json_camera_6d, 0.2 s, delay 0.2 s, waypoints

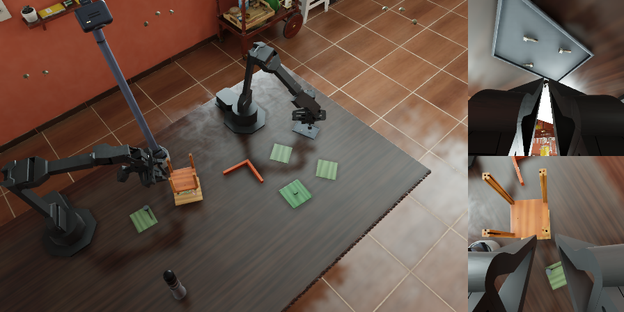R -263 77 1290, 46 42 78, 23 79 -56, 24. L 344 -168 1655, 3 14 99, -100 1 3, 6. Camera 1317, -3 -57 -82
{"right": {"position": [-0.263, 0.077, 1.290], "rotation": [0.860, -0.437, -0.265, 0.230, 0.794, -0.563], "gripper": 0.024}, "left": {"position": [0.344, -0.168, 1.655], "rotation": [0.002, 0.990, -0.142, -1.000, 0.006, 0.029], "gripper": 0.006}}

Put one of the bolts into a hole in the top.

{"right": {"position": [-0.263, 0.077, 1.290], "rotation": [0.866, -0.424, -0.264, 0.216, 0.795, -0.567], "gripper": 0.024}, "left": {"position": [0.342, -0.165, 1.649], "rotation": [0.003, 0.990, -0.142, -1.000, 0.008, 0.030], "gripper": 0.002}}
